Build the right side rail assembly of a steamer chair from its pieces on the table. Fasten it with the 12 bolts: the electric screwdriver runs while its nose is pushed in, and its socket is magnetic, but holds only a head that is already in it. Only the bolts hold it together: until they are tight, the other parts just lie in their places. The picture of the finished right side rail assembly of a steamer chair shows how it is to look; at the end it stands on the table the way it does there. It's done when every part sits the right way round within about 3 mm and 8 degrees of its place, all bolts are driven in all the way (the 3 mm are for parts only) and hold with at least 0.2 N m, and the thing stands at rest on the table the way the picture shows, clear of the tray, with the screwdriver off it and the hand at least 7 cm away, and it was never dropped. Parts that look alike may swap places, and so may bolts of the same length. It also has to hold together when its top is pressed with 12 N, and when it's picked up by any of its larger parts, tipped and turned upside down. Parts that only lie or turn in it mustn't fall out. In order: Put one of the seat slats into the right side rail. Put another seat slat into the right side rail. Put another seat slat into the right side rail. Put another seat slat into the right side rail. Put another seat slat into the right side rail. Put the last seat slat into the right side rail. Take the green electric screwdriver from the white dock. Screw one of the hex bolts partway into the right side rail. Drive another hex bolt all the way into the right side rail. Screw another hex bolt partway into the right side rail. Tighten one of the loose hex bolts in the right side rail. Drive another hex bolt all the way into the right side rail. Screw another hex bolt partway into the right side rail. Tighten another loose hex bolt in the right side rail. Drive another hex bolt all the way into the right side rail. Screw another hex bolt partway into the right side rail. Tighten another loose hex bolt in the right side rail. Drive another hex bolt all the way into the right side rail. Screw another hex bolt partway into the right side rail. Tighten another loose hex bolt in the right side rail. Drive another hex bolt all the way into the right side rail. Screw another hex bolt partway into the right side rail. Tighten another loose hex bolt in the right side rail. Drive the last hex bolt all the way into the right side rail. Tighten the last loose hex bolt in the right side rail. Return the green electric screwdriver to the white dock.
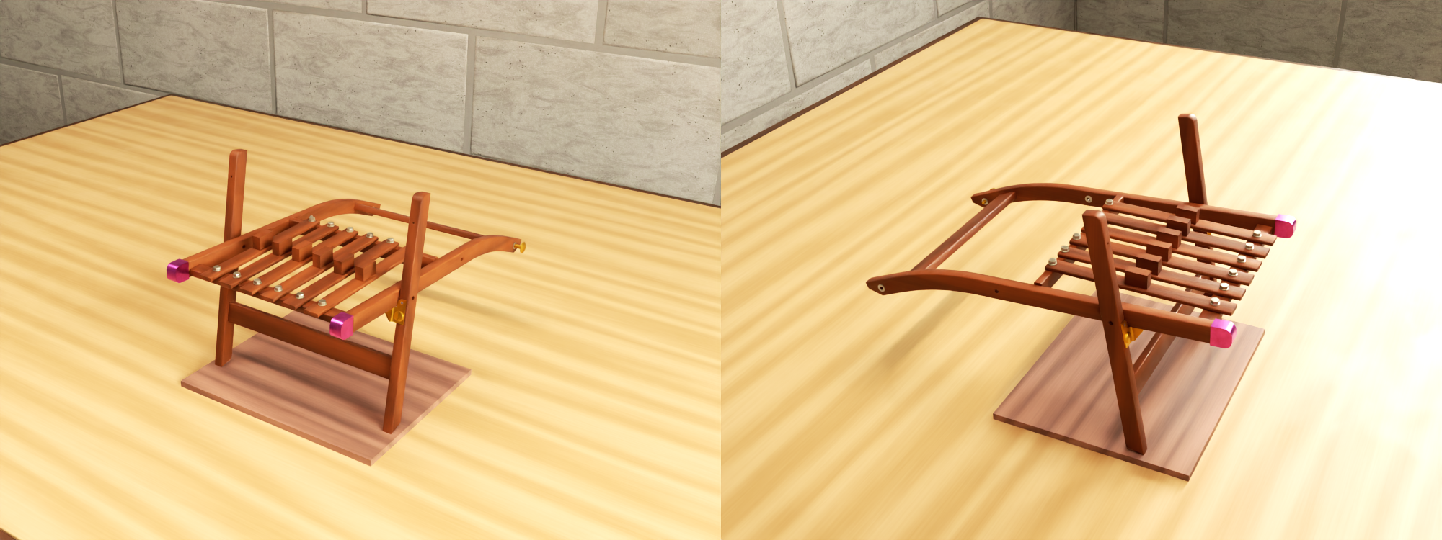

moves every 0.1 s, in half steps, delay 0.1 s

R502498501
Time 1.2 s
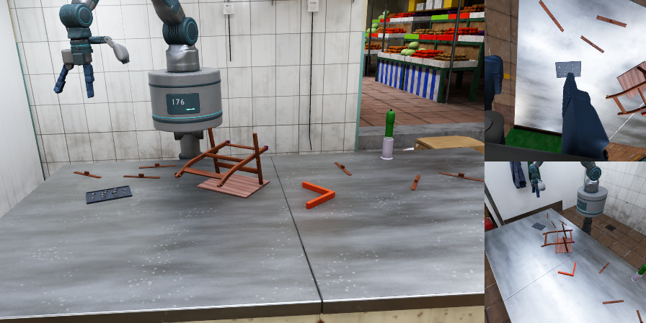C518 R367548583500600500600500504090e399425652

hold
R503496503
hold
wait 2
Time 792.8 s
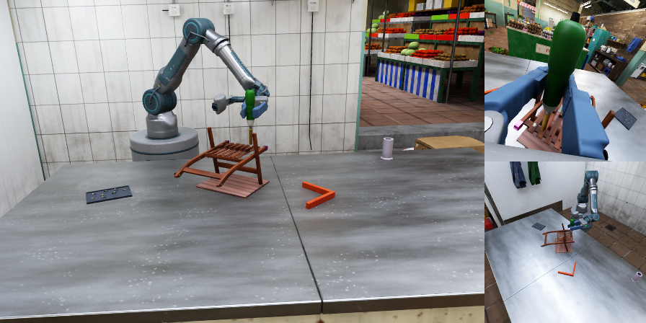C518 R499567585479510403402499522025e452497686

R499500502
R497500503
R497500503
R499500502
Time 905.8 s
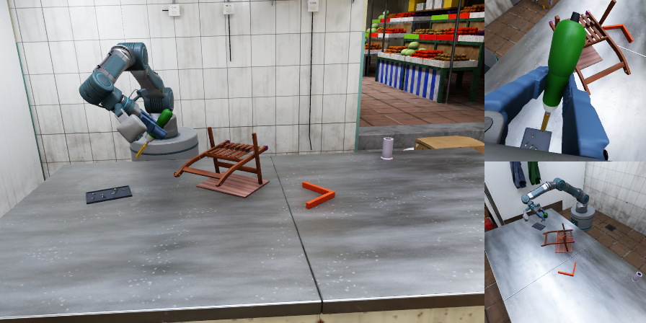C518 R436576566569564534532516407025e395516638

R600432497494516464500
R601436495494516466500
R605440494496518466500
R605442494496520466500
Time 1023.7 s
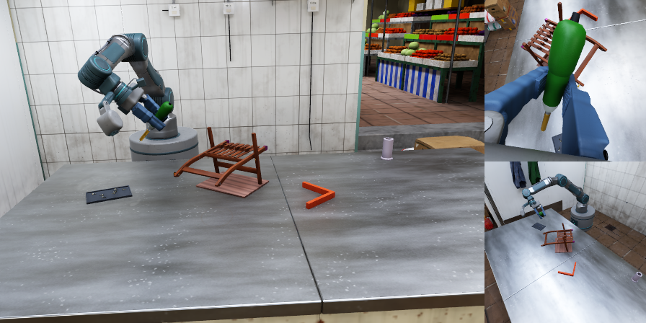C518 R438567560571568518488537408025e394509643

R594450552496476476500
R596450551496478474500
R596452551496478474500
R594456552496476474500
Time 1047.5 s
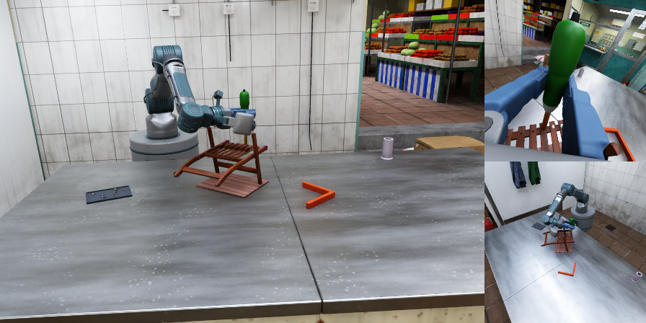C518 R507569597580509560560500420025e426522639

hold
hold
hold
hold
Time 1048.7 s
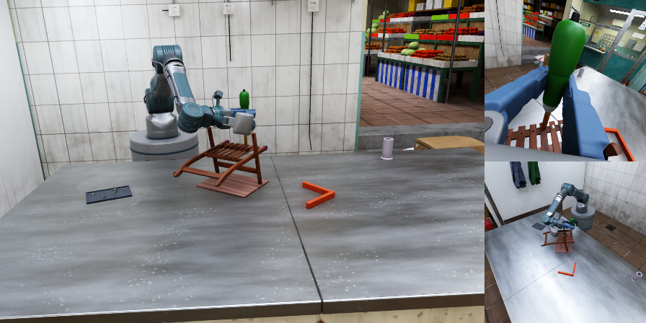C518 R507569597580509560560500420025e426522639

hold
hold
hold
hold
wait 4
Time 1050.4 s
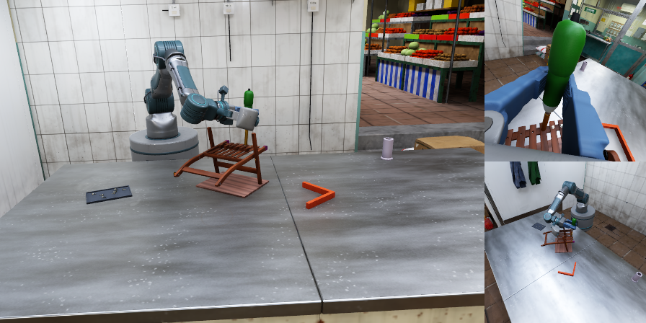C518 R511570600577526558560500420025e428515644

R521510520481500525500
R521512518481500525500
R519512518481500523500
R514510515484500518500
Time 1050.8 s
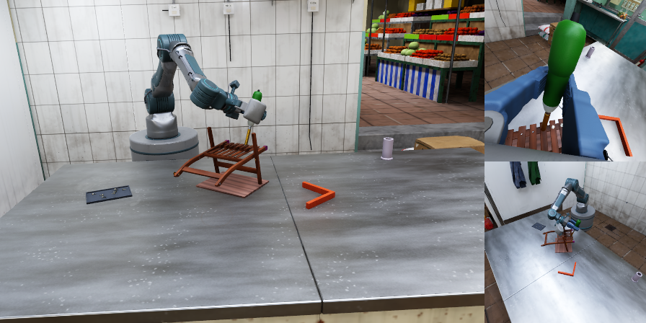C518 R516573603571546553560500420025e431510650

R509506510491500512500
R503500505496500507500
R501494504
R501488506
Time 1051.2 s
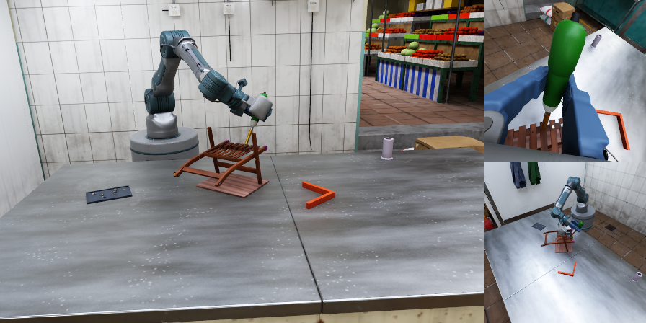C518 R518575604567555550560500420025e432508652

R502484508
R504480509
R509478510
R511478510
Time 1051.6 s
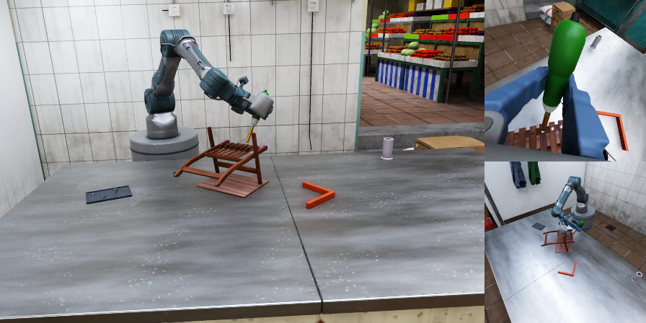C518 R519572606567555550560500420025e433507654

R506484509
R501490504
hold
hold
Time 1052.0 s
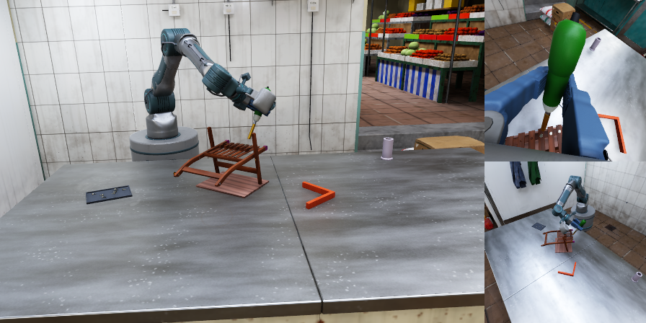C518 R520570607567555550560500420025e433507654

hold
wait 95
R497496505498498500500
R497502513493490504500
R496506526483480508500
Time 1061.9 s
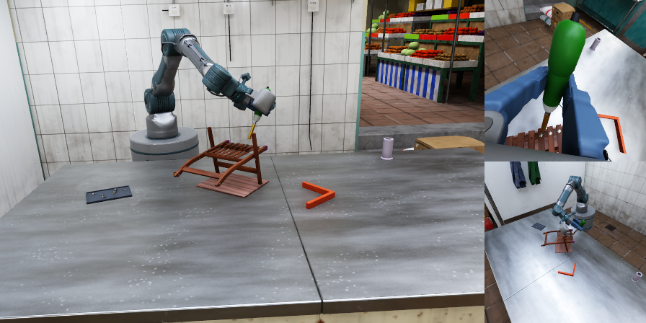C518 R520570607566556550561499421025e433507654

R491514539475466514500
R484518547469454516500
R476522547467448518500
R469522544469444518500
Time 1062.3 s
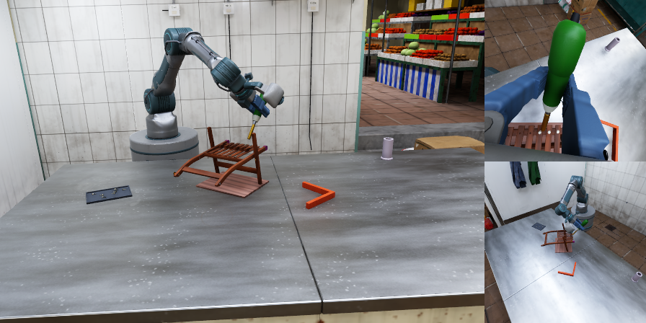C518 R519574614547570553579493440025e438506658

R462522540472442519500
R457522535474440519500
R451520526475438518500
R445516519477436518500
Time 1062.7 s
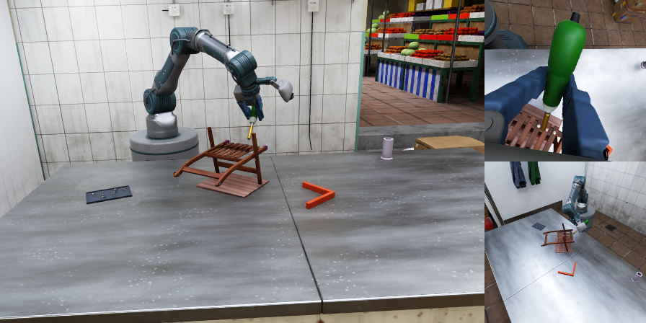C518 R511580622516585551597495478025e444506663

R441514512480436519500
R440510506482436521500
R439506496485436522500
R440502489487436522500
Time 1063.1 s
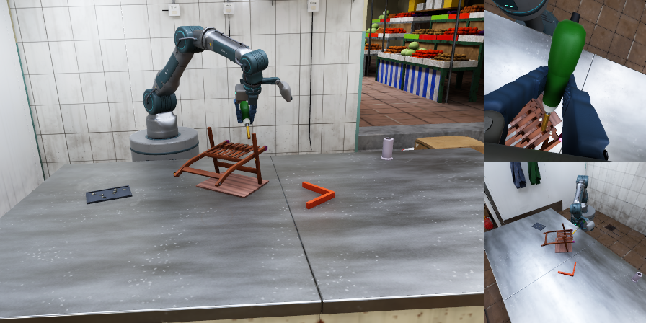C518 R500583623484591538597508523025e447504667

R440498481491436523500
R441494477491436525500
R446490470494436526500
R451484466494436528500
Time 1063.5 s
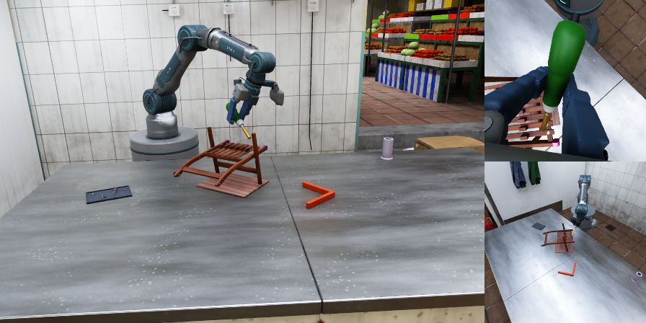C518 R489584619457588519575524561025e450503671

R457476459497438530500
R463472455497438531500
R470470452500440533500
R476468452500440535500
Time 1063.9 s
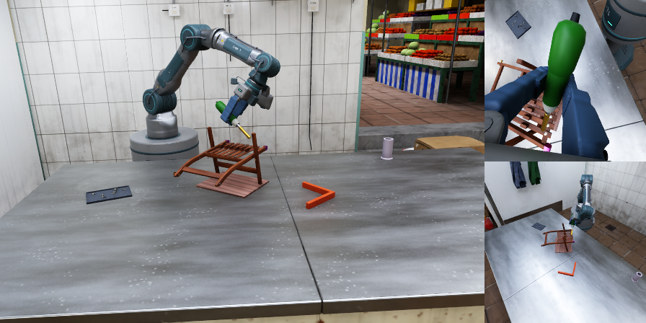C518 R481580610437577494536536586025e452503674

R486466450500442535500
R494464450498442537500
R505462450499444539500
R511462452500444543500
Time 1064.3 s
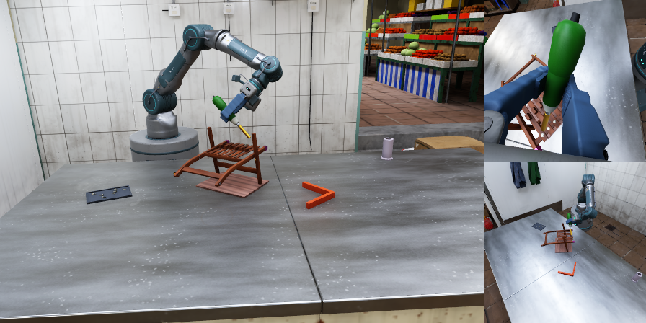C518 R479574600428560466489539592025e454503677

R521460456500446545500
R528462461500448545500
R535464467499450548500
R540468470497452548500
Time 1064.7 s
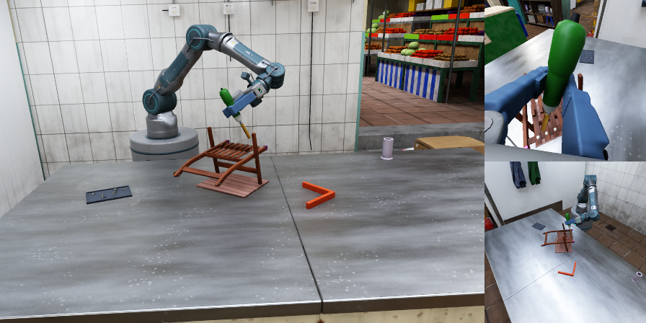C518 R484566591430538440446528580025e457504680

R542474480496458546500
R540480487495464540500
R535486492496470534500
R530492497496476528500
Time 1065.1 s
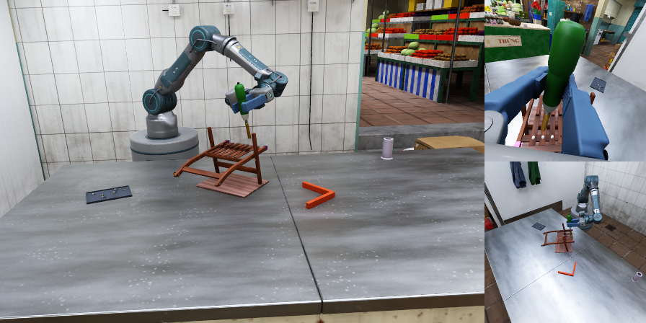C518 R492562587441517421421508560025e460505682

R518502500498486519500
R506510501498494509500
R498506500499498502500
hold
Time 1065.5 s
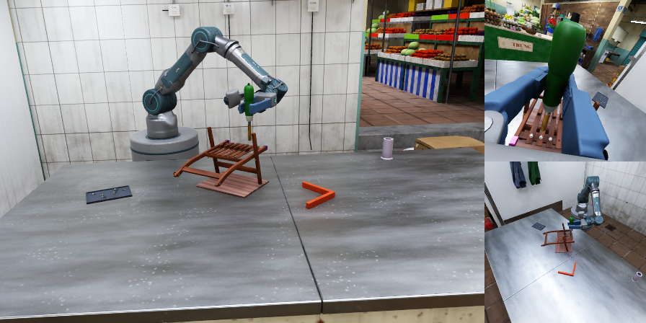C518 R496564586447509416415499553025e461506682

hold
R499496502
hold
hold
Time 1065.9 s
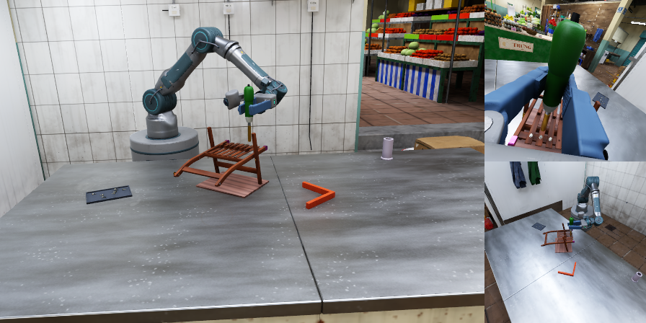C518 R496564586447509415415499553025e461506682

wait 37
R499500506
R502506510
R504508509
R504508507
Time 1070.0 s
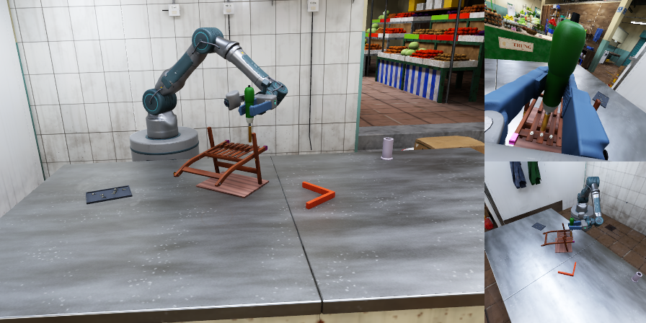C518 R497565587447509415415499553025e462507682

R501506506
R499504506
hold
hold
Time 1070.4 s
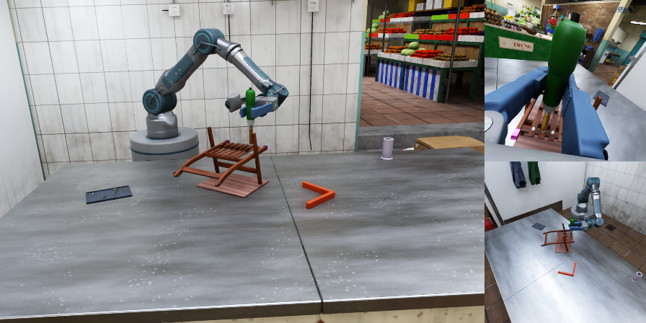C518 R497567588447509415415499553025e463508682

hold
R499496502
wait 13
R497496503
hold
hold
R496496501
hold
hold
hold
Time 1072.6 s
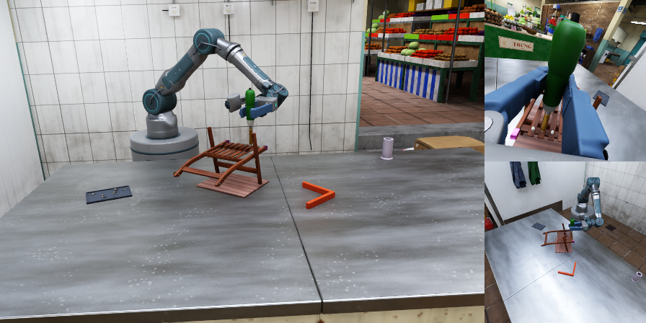C518 R497567588447509415415499553025e463508682

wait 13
R499498502
R499500502
R499502502
R499500502
hold
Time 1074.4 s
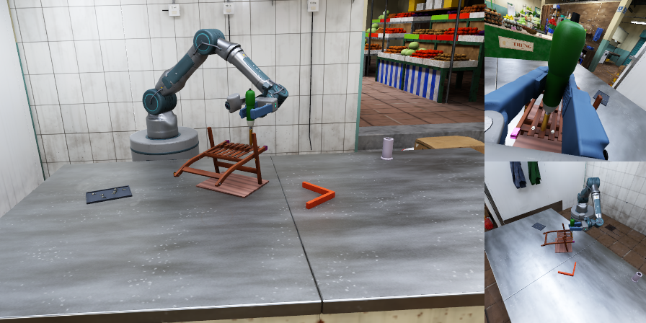C518 R497568588447509415415499553025e463508682

R499500502
hold
R499502502
hold
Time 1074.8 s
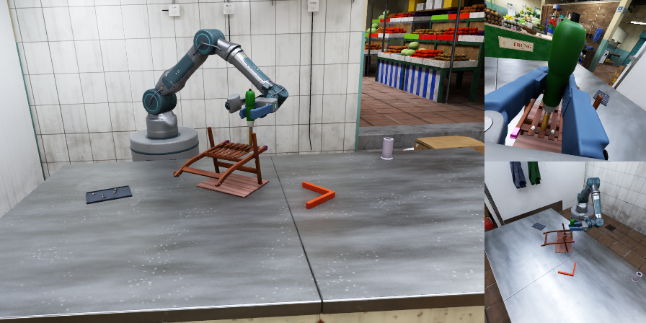C518 R497568588447509415415499553025e463508682

hold
R499500502
hold
hold
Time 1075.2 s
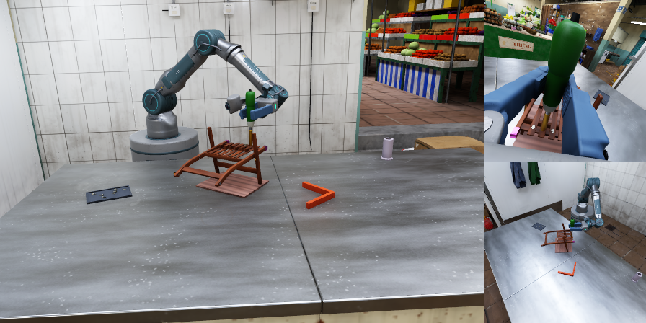C518 R497568588447509415415499553025e464509682

R499502502
hold
hold
R499502502
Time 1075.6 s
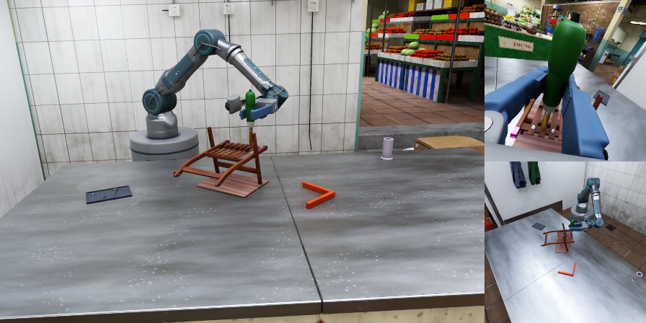C518 R497569588447509415415499553025e464509682

hold
hold
hold
R499502502
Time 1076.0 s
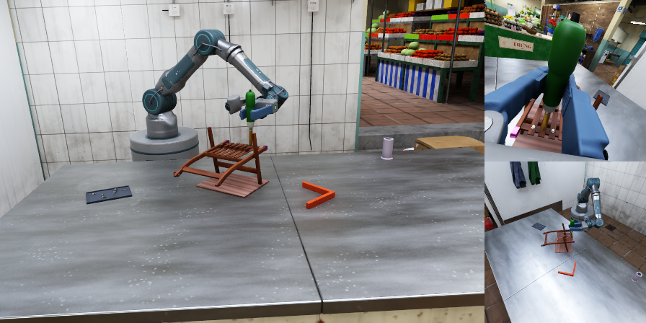C518 R497569588447509415415499553025e464509682

hold
hold
hold
R499502502
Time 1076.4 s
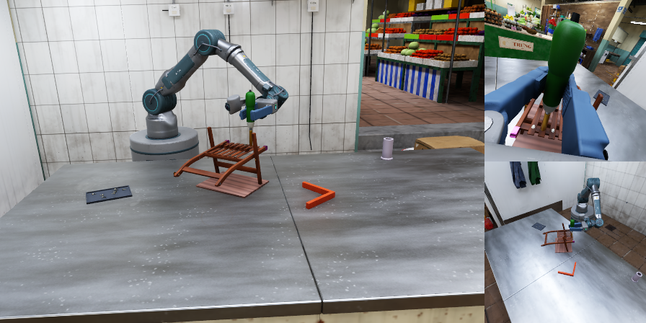C518 R497569588447509415415499553025e464509682

hold
hold
hold
R499502502
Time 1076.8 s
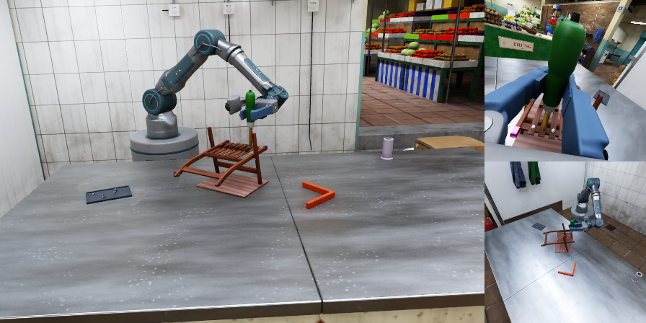C518 R497569588447509415415499553025e464509682

hold
hold
R498502500
hold
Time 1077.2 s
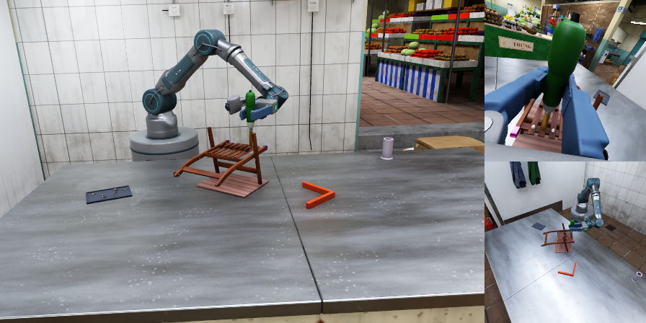C518 R497569588447509415415499553025e464509682

R499502502
R499502502
hold
hold
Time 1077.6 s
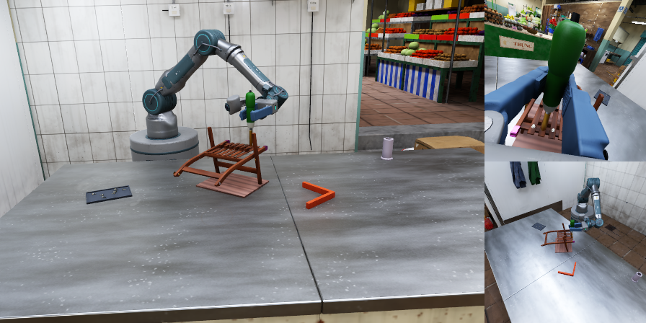C518 R497569588448509415415500552025e464509682

hold
hold
R498504500
hold
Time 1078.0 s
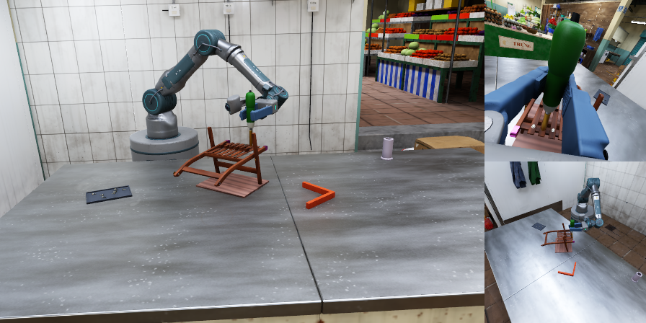C518 R497569588447509415415499553025e464509682

hold
hold
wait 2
R499504502
hold
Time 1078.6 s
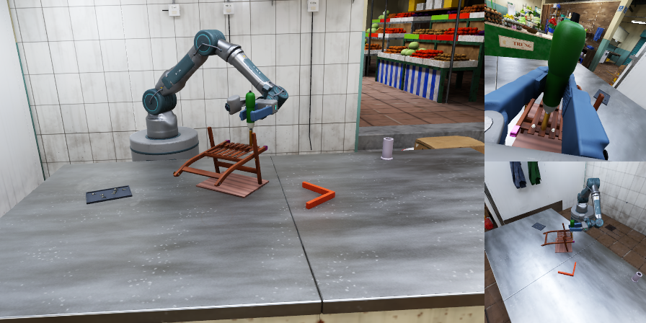C518 R497569588447509415415499553025e464509682

hold
hold
hold
hold
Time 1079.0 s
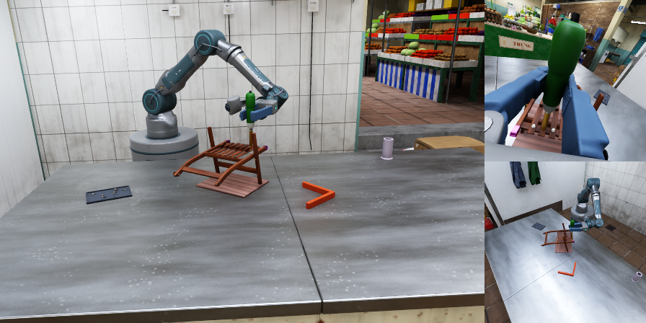C518 R497570588447509415415499553025e464509682

hold
hold
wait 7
R499500502
R499496502
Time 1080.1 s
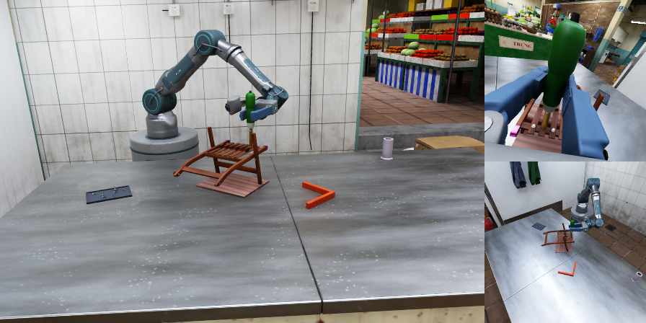C518 R497569588447509415415499553025e464509682

R499494502
R496494501501500498500
R493498496507500494500
R489502488512500491500
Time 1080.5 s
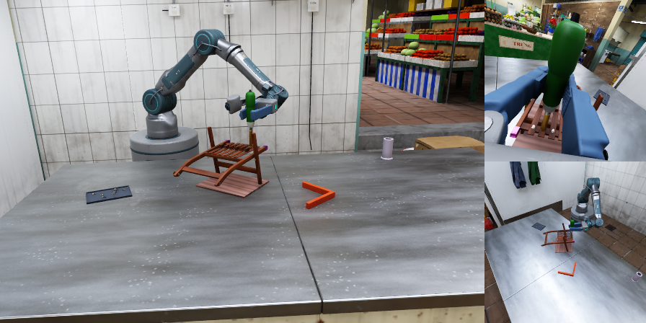C518 R497569588448511416415500553025e463508682

R486504483520500487500
R485506479523500484500
R482508475525500484500
R482510475525500484500
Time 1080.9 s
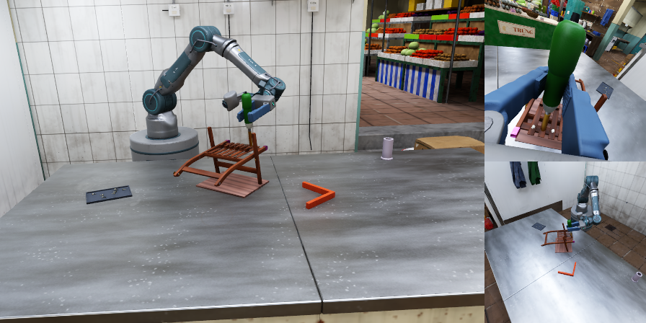C518 R494571583449529419415499553025e458504681

R482512475526500481500
R482512477525500482500
R485512479521500485500
R488508484518500488500
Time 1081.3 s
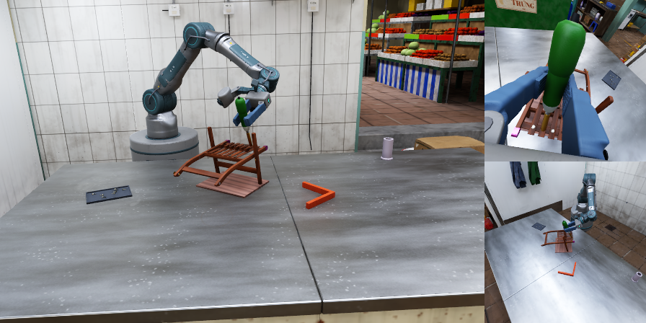C518 R491573579453548425415500553025e453501679

R489504490510500491500
hold
R496492501
R496488501
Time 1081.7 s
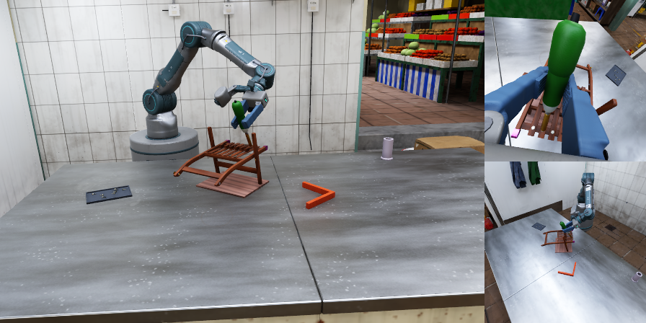C518 R490575577456555429415500553025e451500677

R495482497
R492480494
R491478490
R489480490
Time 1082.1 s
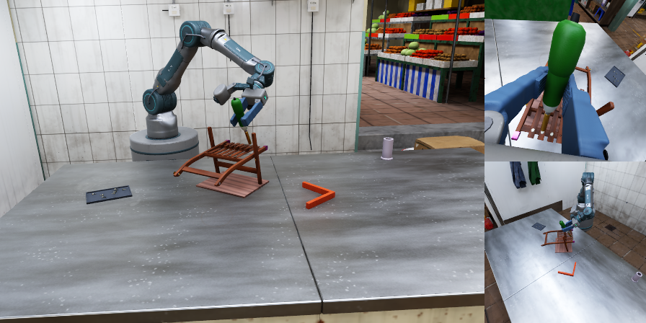C518 R489572575456555429415500553025e450500677

R492484494
hold
hold
hold
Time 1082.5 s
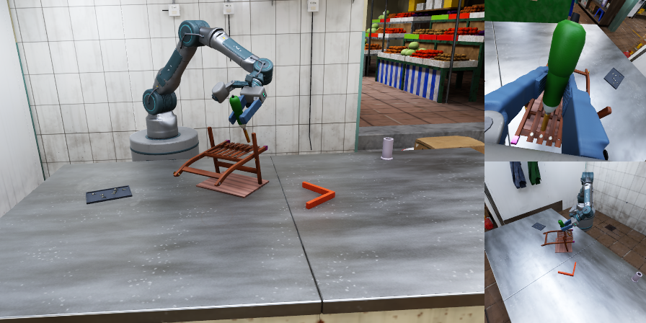C518 R488570574456555429415500553025e449499677

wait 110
R486492503501504496500
R468484505499512488500
R441478510499524478500
R416478518497536468500
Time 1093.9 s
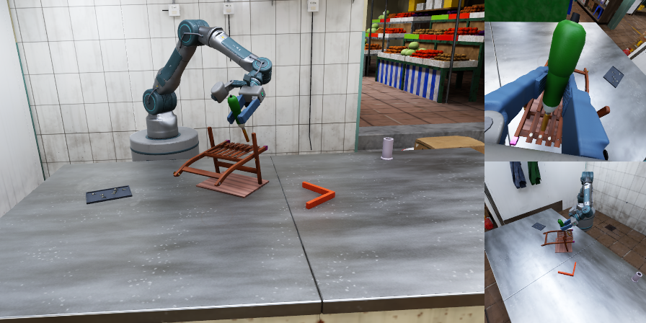C518 R486570574455556430417503555025e447498677

R401484523495546462500
R394488529495552460500
R397496534495556460500
R402504539495558460500
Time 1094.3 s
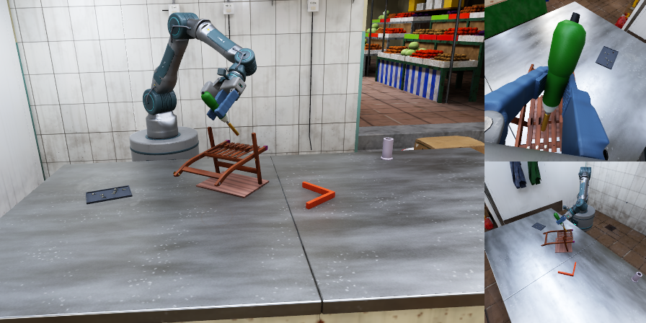C518 R465567579451567444444526579025e434489680

R412510543493558463500
R420514545494558464500
R431518549494560466500
R440520549492562467500
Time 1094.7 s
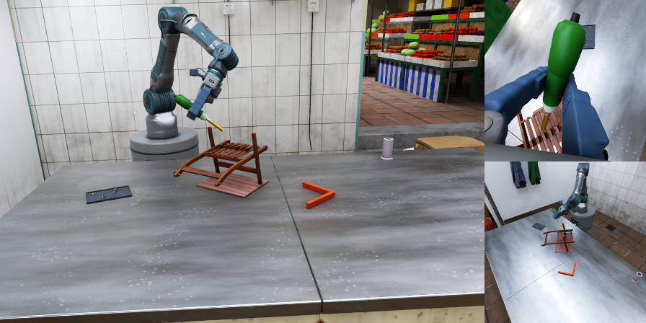C518 R448570587451578460489539591025e425484683

R447520547493562469500
R457520545493560471500
R466520541494562473500
R474522539492562475500
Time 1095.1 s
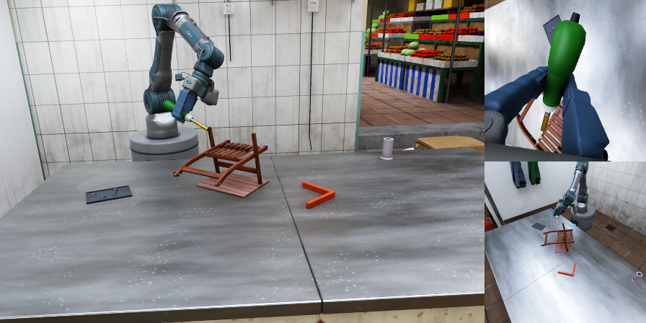C518 R438575596455586477537542583025e419482685

R483520535492564475500
R488518529492564475500
R495518522495564477500
R500518516495564479500
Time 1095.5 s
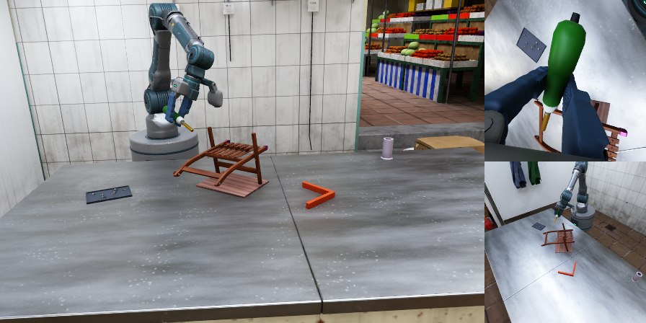C518 R435580603463593491576535555025e416482685

R504516507495564481500
R506514501495564481500
R508514492498564482500
R511514485498566482500
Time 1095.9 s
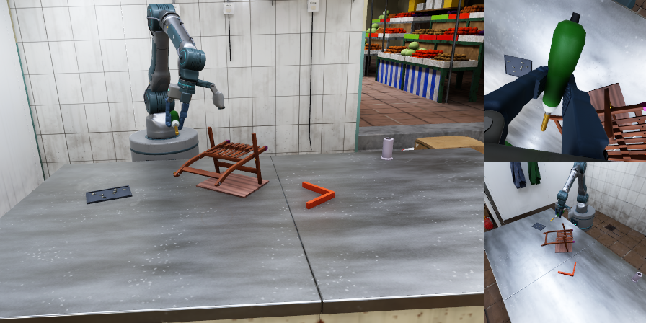C518 R436583604473596501595526519025e415483682

R509512477498566484500
R507510468498566484500
R505510460501566485500
R502512454503566485500
